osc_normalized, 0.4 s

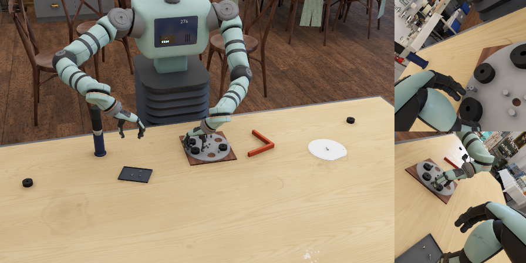R 522 -274 169, 0 1 -100, 20 98 1, 46, tips 13 10 105, 20 68 105, 5 68 105. L 467 -17 32, -1 1 -100, 54 84 0, 46, tips 13 -10 105, 20 -69 106, 6 -68 105. Base. Camera 1901 -444 1050, -81 24 -53, 28 96 2

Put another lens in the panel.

[-0.012, -0.157, 0.393, -0.003, 0.000, -0.385, -0.23, 0.000, -0.010, 0.000, 0.000, 0.007, 0.000, 0.000, 0.011, 0.000, 0.033, 0.200, 0.244, 0.003, -0.002, 0.136, -0.14, 0.000, 0.000, 0.000, 0.000, 0.000, 0.000, 0.000, 0.000, 0.000, 0.000, 0.000, 0.000]
